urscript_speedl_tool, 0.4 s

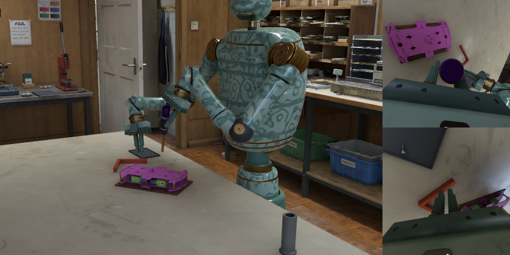R -225 568 2000, 12 92 -36, 93 -23 -29, 9. L -103 394 1790, -49 87 3, -61 -37 70, 31. Base. Camera 626, 0 23 97, 100 -1 0

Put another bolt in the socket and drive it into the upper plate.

speedl(in_tool([0.108, -0.039, -0.028, 0.11, 0.25, -1.18]), a=5) # right
rq_move(232) # right
speedl(in_tool([0.000, 0.000, 0.000, 0.00, 0.00, 0.00]), a=5) # left
rq_move(255) # left
set_base([0.000, 0.000, 0.000])
